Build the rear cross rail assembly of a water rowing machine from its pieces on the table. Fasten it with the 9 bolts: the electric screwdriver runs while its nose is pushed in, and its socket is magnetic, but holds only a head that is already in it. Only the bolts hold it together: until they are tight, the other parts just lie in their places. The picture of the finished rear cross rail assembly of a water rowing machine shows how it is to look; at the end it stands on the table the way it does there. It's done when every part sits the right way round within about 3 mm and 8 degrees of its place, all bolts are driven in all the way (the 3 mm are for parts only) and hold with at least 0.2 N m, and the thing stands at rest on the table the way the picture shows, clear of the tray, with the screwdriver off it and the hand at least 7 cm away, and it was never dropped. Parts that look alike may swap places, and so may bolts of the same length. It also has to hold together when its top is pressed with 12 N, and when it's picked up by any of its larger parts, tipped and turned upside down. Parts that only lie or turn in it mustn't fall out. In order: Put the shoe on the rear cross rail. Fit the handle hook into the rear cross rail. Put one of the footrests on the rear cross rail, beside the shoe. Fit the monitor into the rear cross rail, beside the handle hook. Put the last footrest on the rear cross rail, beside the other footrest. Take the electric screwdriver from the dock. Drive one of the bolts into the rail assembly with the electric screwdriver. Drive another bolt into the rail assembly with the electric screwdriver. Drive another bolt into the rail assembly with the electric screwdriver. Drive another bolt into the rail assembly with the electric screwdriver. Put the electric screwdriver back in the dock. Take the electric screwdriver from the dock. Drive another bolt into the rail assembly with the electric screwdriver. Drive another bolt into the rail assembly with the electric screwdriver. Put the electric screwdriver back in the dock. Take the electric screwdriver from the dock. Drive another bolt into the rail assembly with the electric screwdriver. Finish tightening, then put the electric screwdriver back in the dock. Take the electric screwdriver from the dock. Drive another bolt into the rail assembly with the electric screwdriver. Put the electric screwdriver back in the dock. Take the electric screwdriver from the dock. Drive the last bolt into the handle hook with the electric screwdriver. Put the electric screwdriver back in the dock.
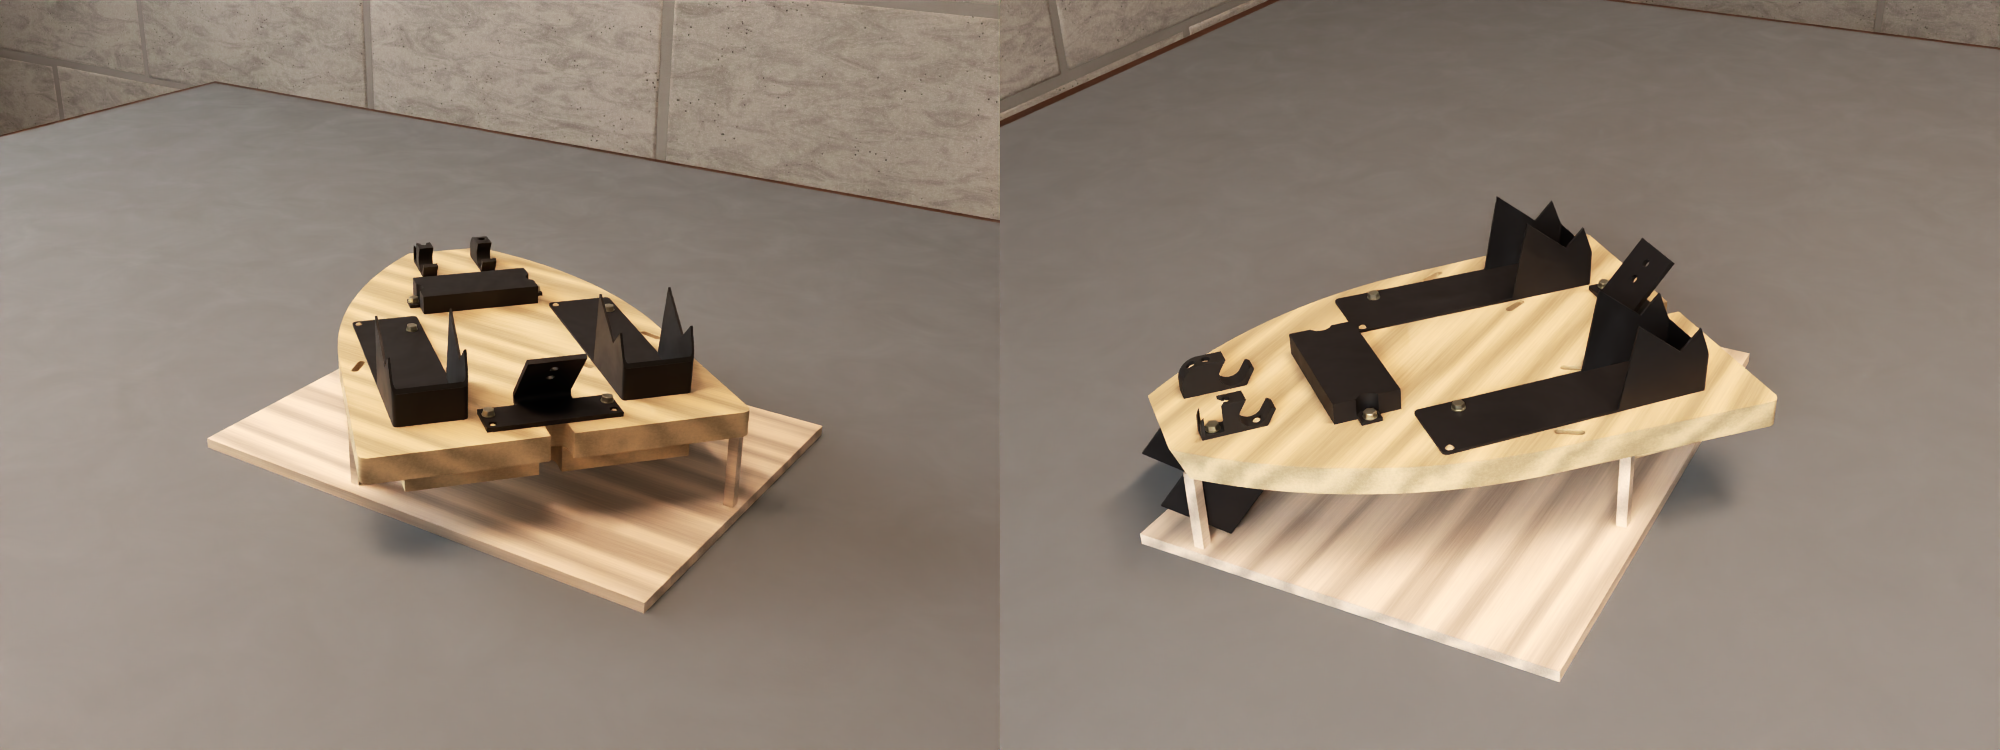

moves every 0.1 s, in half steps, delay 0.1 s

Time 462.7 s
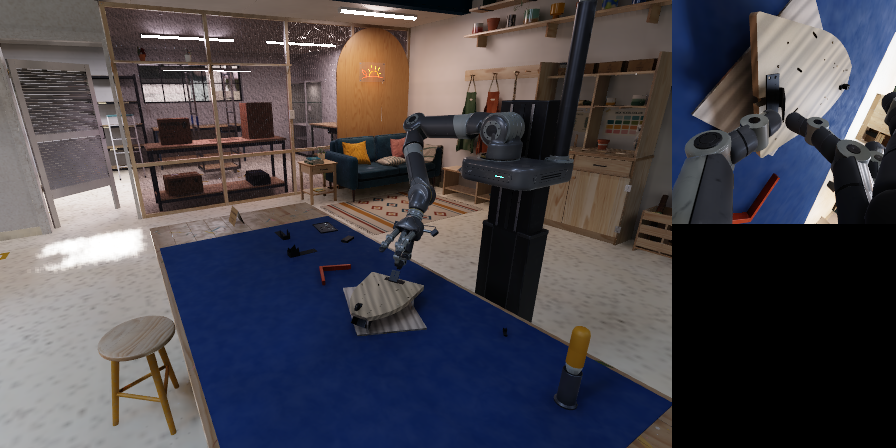C521 R553647549463572441462431439004t500485675i530610668m500512677r470610668e587540669

R507486512i500513491r500510492
Rt500499500i500508494r500510492
R500500500i500504497m500501500
Ri500501499r500505496
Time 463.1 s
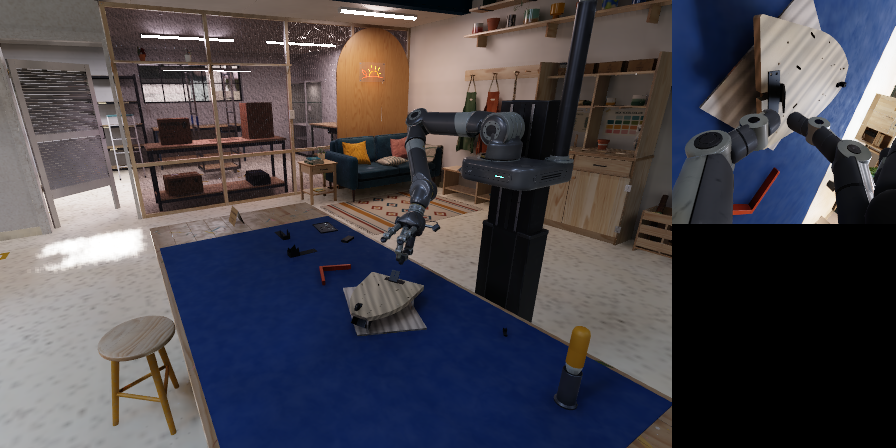C521 R554645550463572441462431439007t500484676i530622659m500513678r470622659e589537671

Ri500503497
Ri500502498
Ri500503497
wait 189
R500498500
hold
hold
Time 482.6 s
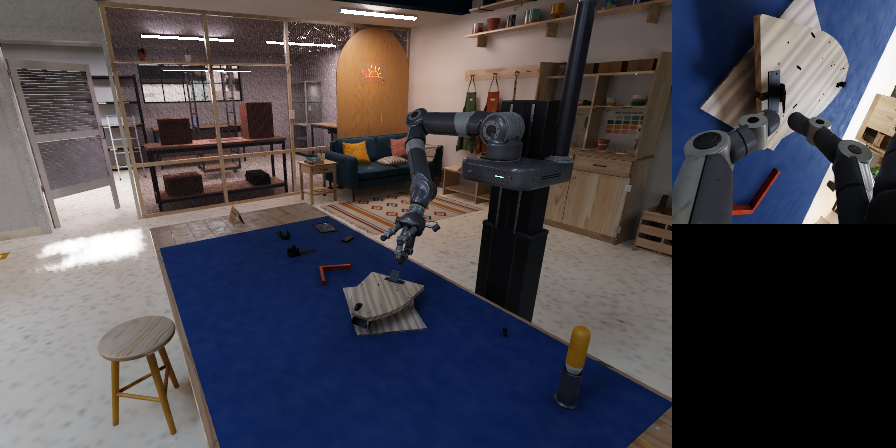C521 R554645550463572441462431439008t500483676i530622659m500514678r470625657e589537671

hold
hold
hold
hold
Re509496495
Re511494494
Re514490491
Re517488489
Re520486486
Re523484484
Re527484483
R500502500e529482481
Re529482481
Re529482481
Re530482480
Re530482480
Re530482480
Re530482480
Re530482480
Re530482480
Re530482480
Re530482480
Re530482480
Re530482480
Re530482480
Re530482480
Re530482480
Re530482480
Re530482480
Re530482480
Re530482480
Re530482480
Re530482480
Re530482480
Re530482480
Re530482480
Re530482480
Re530482480
Re530482480
Re530482480
Re530482480
Re530482480
Re530482480
Re530482480
Re530482480
Re530482480
Re530482480
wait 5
R502496496499500498500
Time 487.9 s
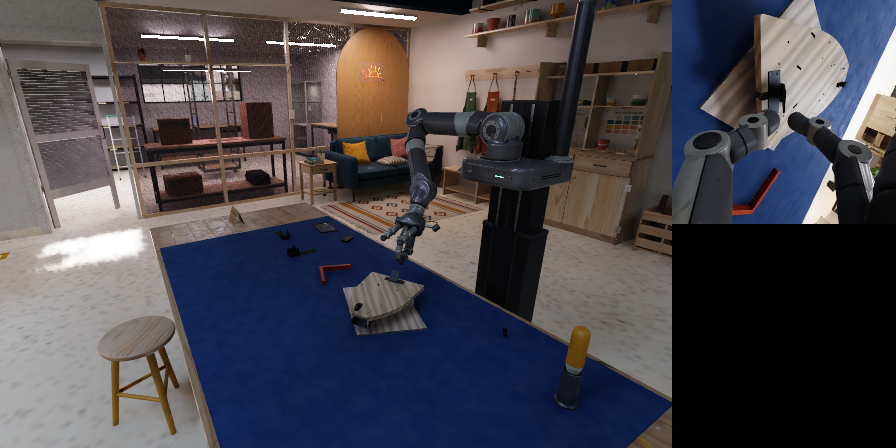C521 R554645550463572441462431439008t500483676i530622659m500514678r470625657e589537671

R510490490498500494500
R519484479497502487500
R529478469498502478500
R539480463497502471500
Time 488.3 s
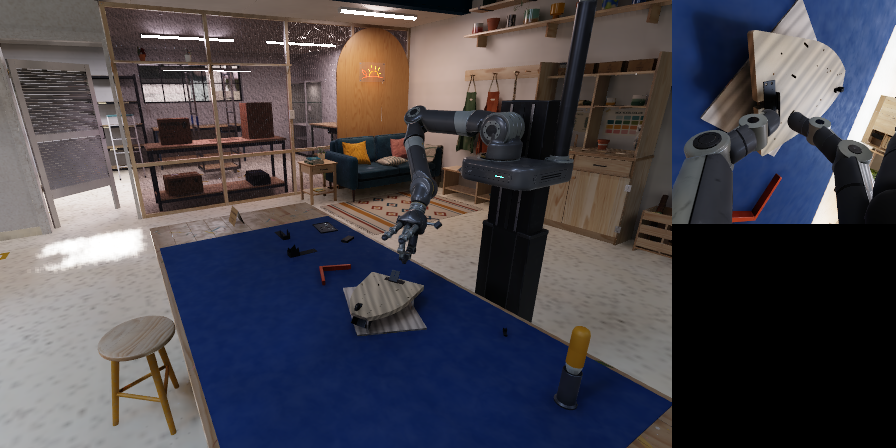C521 R558641546470574440454434441008t500483676i530622659m500514678r470625657e584531666

R545484457496502467500
R547490456498502466500t500492500m500508500e453456443
R547496459502504465500
R548502463505504465500
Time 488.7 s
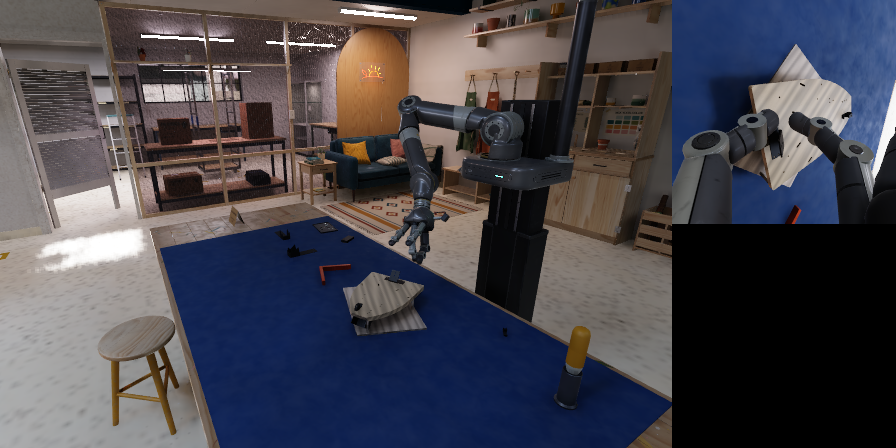C521 R569639537488579440437447443017t500479676i530622659m500519678r470625657e574521654

R547504466506504466500
R547506469509506467500
R545508473512506467500m500501500
R542510476516508469500
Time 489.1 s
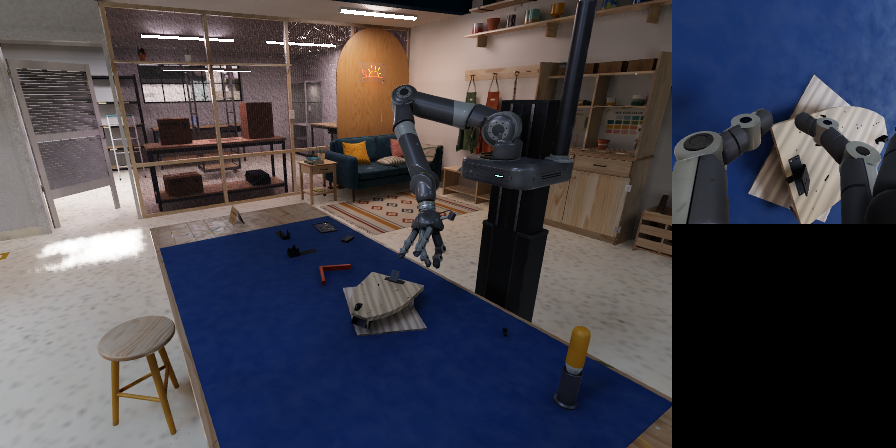C521 R578641531504583444425466444023t500476676i530622659m500522678r470625657e566514640

R539512478518508472500
R534510482518508475500
R526508484516508482500
R523506487514506486500
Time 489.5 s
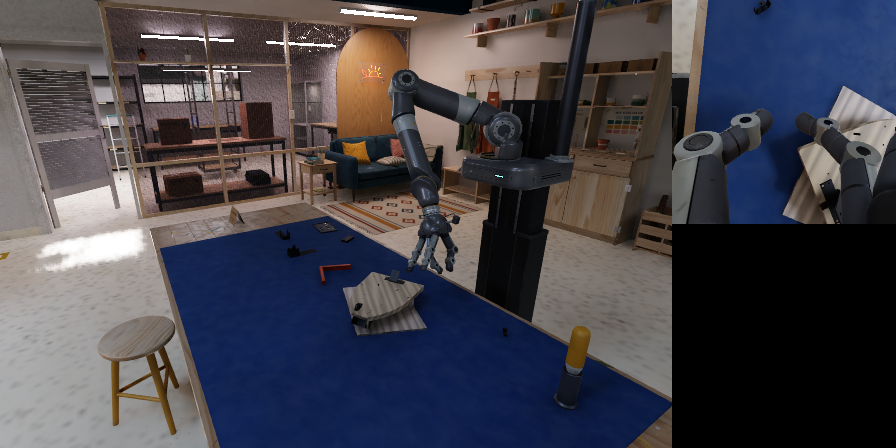C521 R587644526519587455416491447024t500476676i530622659m500523678r470625657e560499607

R521506488514506486500e522446363
R518506488515506487500
R517506486515506490500e540458363
R517506486515508490500e541472380
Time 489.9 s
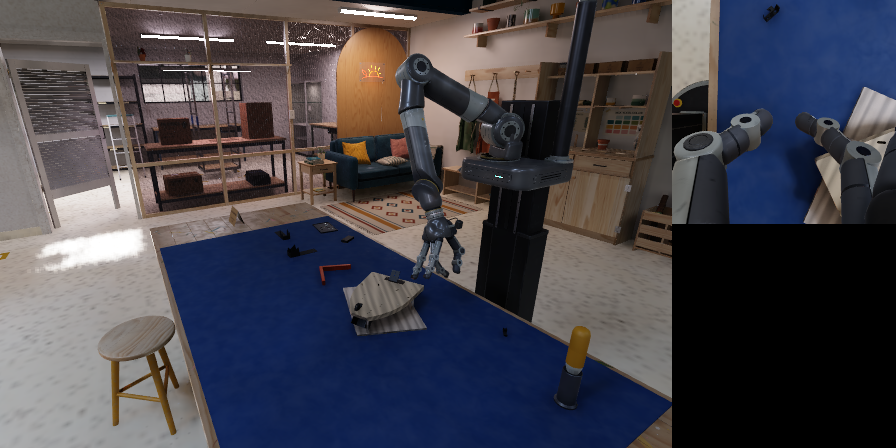C521 R591645523525589463413504451024t500476676i530622659m500523678r470625657e564490584

R517506486520510489500e550478381
R517506483522510489500
R518506478524510491500e563488388
R518506475526512494500
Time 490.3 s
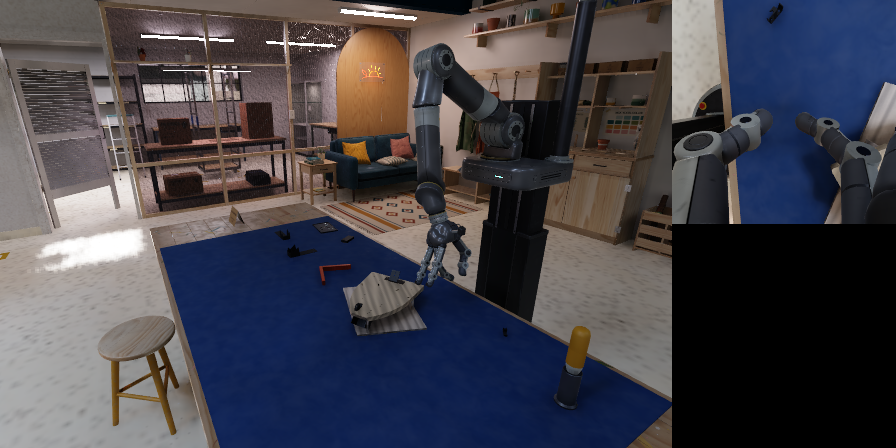C521 R596646519531592475410520461024t500476676i530622659m500523678r470625657e578485553

R518506472527514496500e576498398
R520506465528516500500e579502407
R519506461530518501500e587506410
R523504455529520504500e593508415
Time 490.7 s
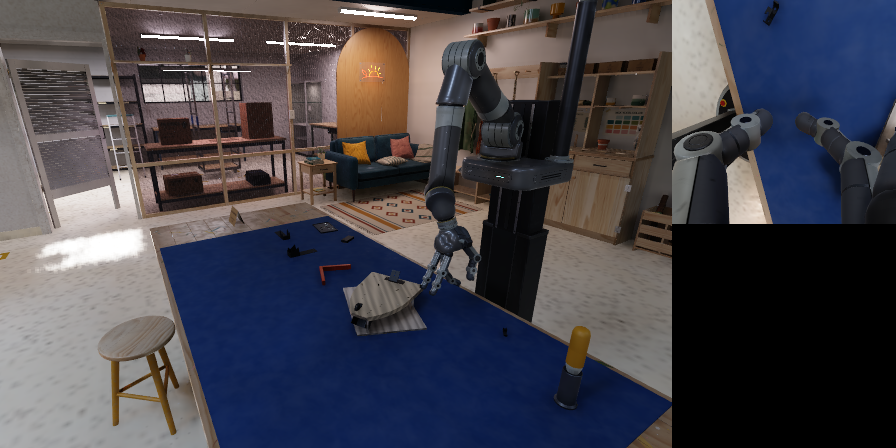C521 R600647512531595491406528478024t500476676i530622659m500523678r470625657e596485532

R525504451528520508500e595512424
R529504447526520512500e594512435
R532504445524520514500
R536506439521522516500
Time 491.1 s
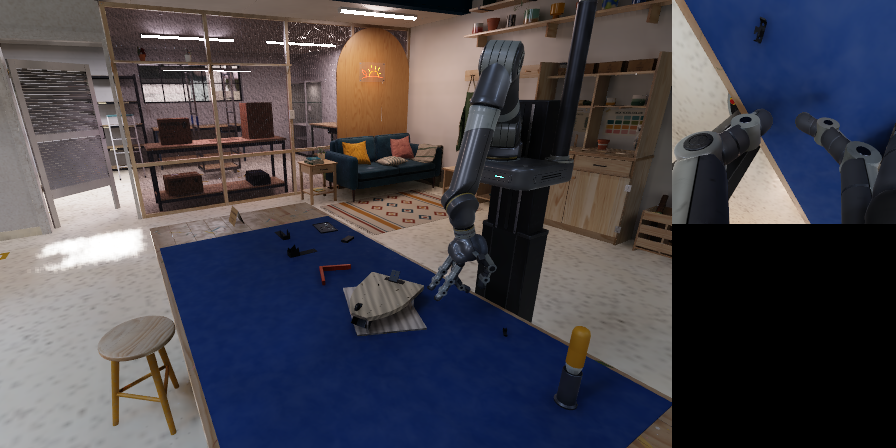C521 R605648503524597505403525497024t500476676i530622659m500523678r470625657e611487520

R543510436520524517500
R549516434515524519500
R552522434512522521500
R549530444510518518500
